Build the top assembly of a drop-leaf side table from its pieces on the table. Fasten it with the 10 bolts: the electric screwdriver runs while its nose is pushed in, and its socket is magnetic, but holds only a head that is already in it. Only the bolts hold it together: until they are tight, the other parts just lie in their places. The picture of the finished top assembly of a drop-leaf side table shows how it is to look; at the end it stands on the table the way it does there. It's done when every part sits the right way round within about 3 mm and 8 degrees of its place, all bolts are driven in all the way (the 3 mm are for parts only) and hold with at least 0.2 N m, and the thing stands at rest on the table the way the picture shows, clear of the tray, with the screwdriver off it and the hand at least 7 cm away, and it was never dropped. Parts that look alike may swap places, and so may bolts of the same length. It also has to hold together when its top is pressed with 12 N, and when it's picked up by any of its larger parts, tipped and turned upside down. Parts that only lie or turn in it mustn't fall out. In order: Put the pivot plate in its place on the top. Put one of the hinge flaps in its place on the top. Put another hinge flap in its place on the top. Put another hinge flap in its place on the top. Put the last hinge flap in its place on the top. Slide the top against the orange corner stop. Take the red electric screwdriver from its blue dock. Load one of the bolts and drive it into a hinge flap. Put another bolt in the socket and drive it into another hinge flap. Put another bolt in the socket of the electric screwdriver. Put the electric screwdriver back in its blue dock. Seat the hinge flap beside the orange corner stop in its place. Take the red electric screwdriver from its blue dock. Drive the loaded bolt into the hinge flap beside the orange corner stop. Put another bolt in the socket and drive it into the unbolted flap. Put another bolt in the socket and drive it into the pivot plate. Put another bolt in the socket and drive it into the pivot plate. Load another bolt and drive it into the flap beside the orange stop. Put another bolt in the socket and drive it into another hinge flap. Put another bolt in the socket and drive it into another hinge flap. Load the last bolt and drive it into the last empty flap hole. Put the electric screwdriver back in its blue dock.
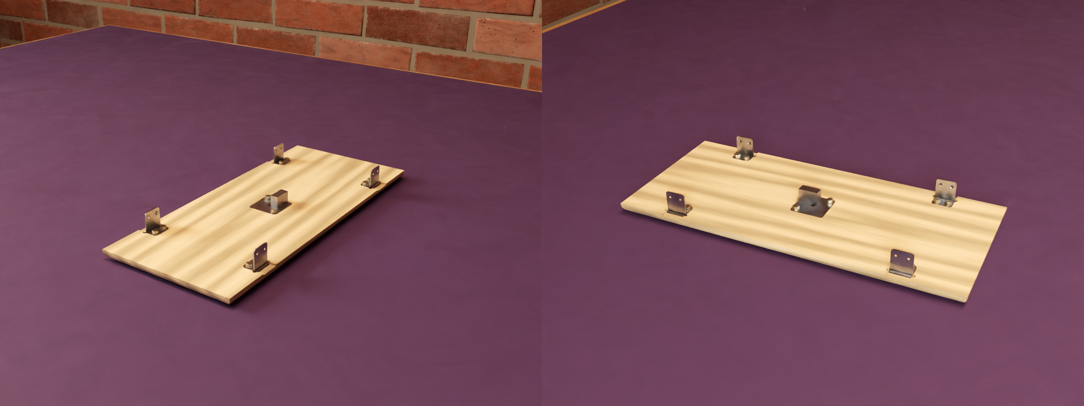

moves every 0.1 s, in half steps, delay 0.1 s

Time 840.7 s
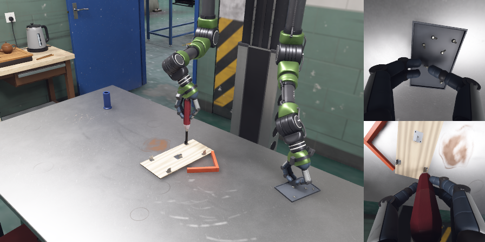C527 R510671588501600500411500545019t500482645i512518646m488517646e533605672 L613707517504600503551501414012t500515629i512486630m488486630e615605602

R502498501
hold
R503498503
R502496504
R500496506
R499498504
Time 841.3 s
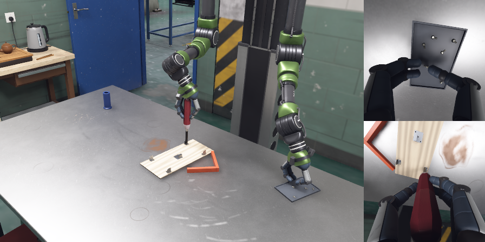C527 R510671588501600500411500545019t500482645i512518646m488517646e533605672 L613707517504600503551501414012t500515629i512486630m488486630e615605602

R497498503
R497498500
R498498499
R503498497
hold
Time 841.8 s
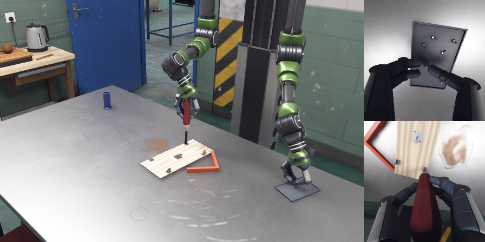C527 R509671589501600500411500545019t500482645i512518646m488517646e533605672 L613707517504600503551501414012t500515629i512486630m488486630e615605602

R506498500
R505498504
hold
R499498504
hold
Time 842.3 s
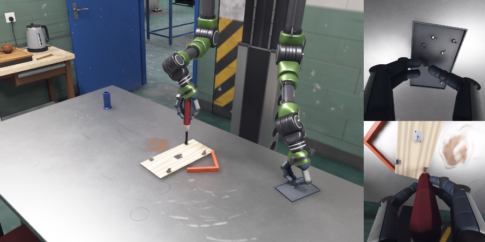C527 R510672588500600500411500545019t500482645i512518646m488517646e533605672 L613707517504600503551501414012t500515629i512486630m488486630e615605602

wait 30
R503498503
hold
R504498501
R503498503
hold
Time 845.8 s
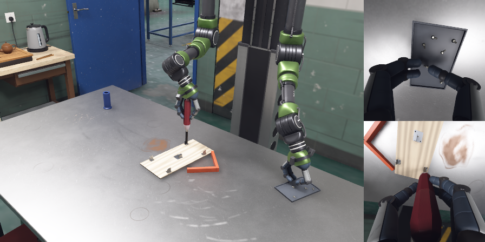C527 R510672589501600500411500545019t500482645i512518646m488517646e533605672 L613707517504600503551501414012t500515629i512486630m488486630e615605602

R500498503
R500498500
hold
R500498500
R500498503
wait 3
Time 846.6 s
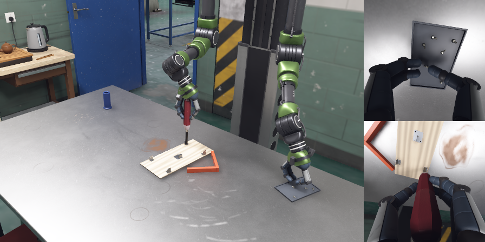C527 R510672589501600500411500545019t500482645i512518646m488517646e533605672 L613707517504600503551501414012t500515629i512486630m488486630e615605602

hold
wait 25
R502500501 L502498501500492500500
R502504501 L500498500498474499500
R502508501 L500498500498452499500
R502510501 L498498499497430497500
